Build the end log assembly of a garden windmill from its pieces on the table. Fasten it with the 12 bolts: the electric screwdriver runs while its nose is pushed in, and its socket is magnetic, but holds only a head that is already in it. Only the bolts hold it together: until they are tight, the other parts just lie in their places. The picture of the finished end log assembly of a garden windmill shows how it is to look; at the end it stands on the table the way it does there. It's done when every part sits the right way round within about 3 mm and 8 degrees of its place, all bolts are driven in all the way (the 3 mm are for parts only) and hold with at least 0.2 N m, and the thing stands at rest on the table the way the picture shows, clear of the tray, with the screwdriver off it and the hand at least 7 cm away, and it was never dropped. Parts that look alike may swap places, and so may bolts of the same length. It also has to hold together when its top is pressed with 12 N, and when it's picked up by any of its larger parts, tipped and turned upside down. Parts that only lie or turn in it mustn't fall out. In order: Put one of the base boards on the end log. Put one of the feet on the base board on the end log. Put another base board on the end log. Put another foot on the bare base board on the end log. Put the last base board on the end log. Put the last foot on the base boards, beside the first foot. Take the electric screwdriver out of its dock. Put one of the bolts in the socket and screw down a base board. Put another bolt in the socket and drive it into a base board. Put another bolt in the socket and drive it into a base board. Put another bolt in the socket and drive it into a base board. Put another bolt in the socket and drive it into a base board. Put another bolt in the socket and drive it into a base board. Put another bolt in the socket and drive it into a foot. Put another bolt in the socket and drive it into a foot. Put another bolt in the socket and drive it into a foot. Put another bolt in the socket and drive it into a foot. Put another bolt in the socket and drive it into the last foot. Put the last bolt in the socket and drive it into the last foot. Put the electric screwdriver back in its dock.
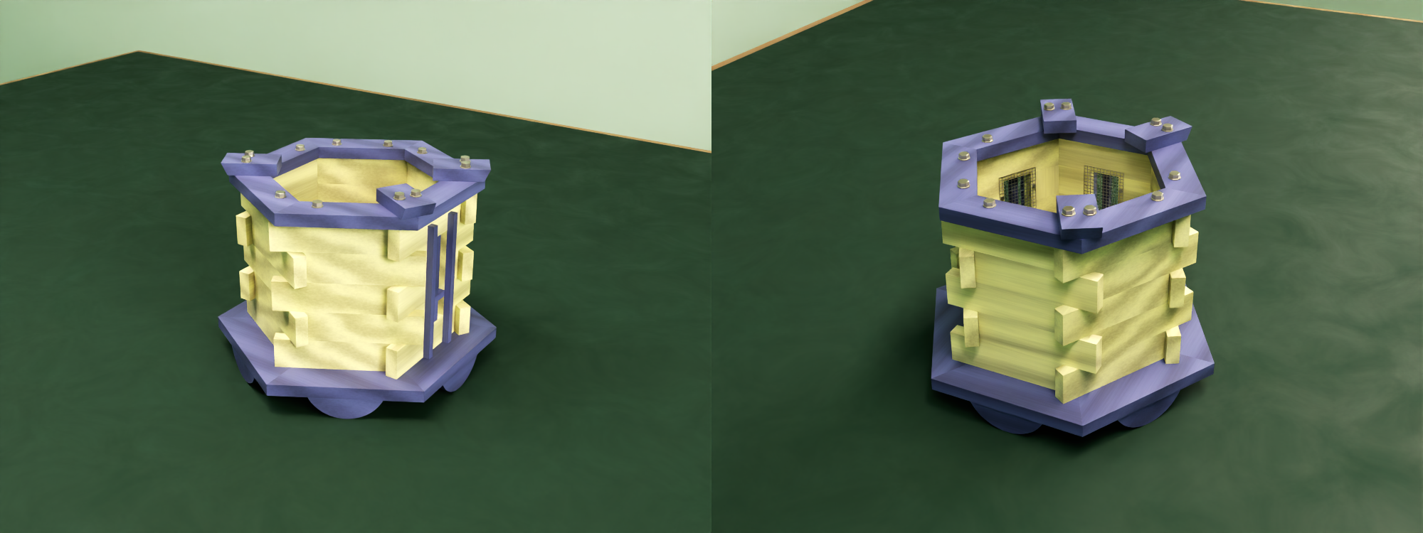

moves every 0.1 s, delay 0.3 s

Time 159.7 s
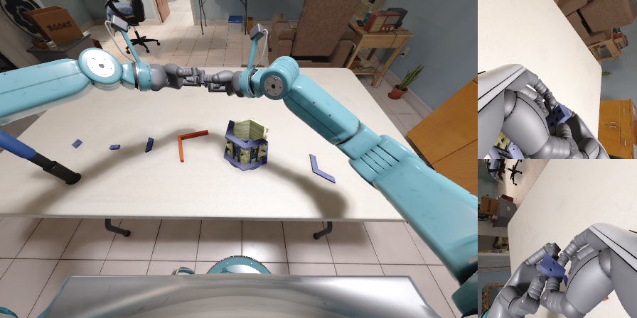C555 R476558355400499500499568574007t518531606i518563607m506544566e579568296 L479555358600500500500436424019t517476606i517429608m506456574e387537280 E500555

R513506498509491485500 L473495499502502505500
R512510497511488481500 L467495497504504509500
R510514496513486478500 L463494495507507514500
R509516495514486476500 L459494494509509519500
R509516494515486475500 L457495494511510522500
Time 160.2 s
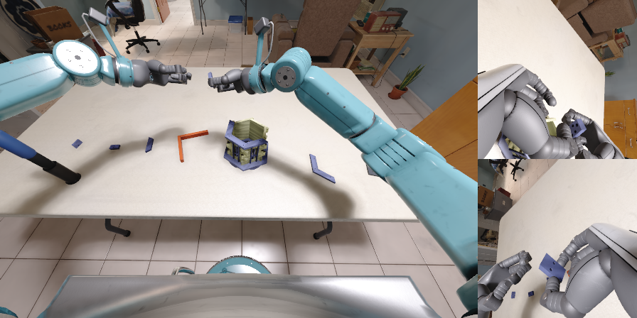C555 R483561353403521488502557582007t518531606i518563607m506544566e584562297 L467553357600507497502438422019t517476606i517429608m506456574e383537275 E500555

R508516494515486475500e500479507 L457496493512512524500e494485491
R507516494514485475500 L457498492512512525500
R507517494514485476500 L459503491511512525500
R507517494514486476500 L461510491511512525500
R508518493514486476500 L465517492512512525500
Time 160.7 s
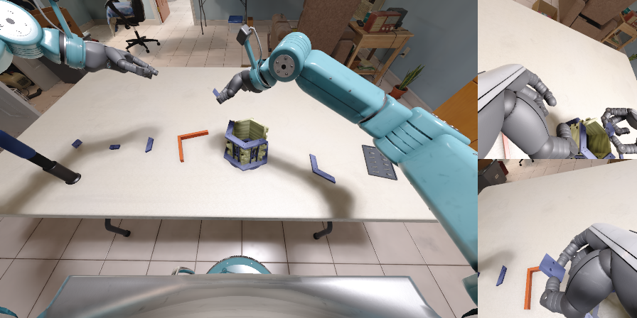C555 R488570350424561478500535594007t518531606i518563607m506544566e584554300 L446552353589543485507455411019t517476606i517429608m506456574e380533271 E500555

R508518493514485475500 L469523492512511525500
R506518493514485475500 L471526492512511525500
R506518493514486476500 L471528492512512525500
R506520493513487478500e492490503 L471529491511512525500
R504520493512488481500 L471529490511512525500
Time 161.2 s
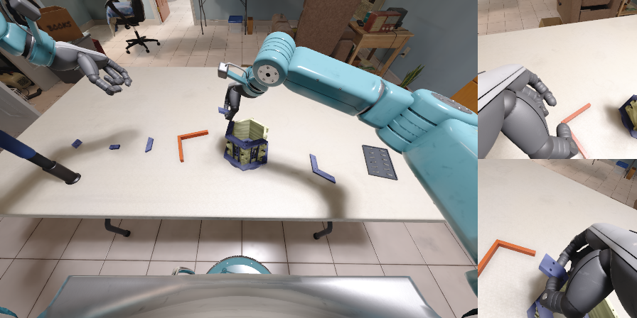C555 R494582346469594484482511598007t518531606i518563607m506544566e581546303 L424563348552584484502480402019t517476606i517429608m506456574e376531264 E500555

R503520494509491485500 L473527491511511523500
R502518496506495490500 L477525493510509520500
R501514498503497495500 L483519495507507515500
R501510499 L489513496504505510500
R501506500 L494507497502502505500
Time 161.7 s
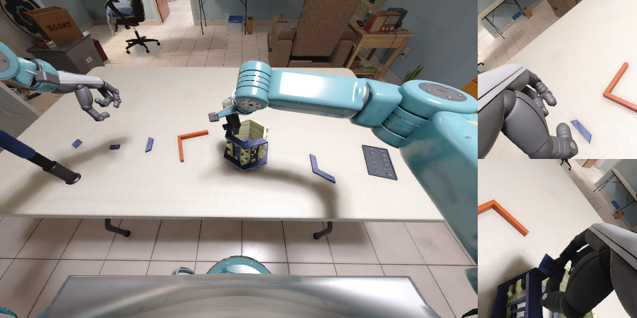C555 R497591344500600500467500594007t518531606i518563607m506544566e578543304 L409577344513599495488497401019t517476606i517429608m506456574e372533256 E500555

L497502499501501502500
hold
hold
L501500500
hold
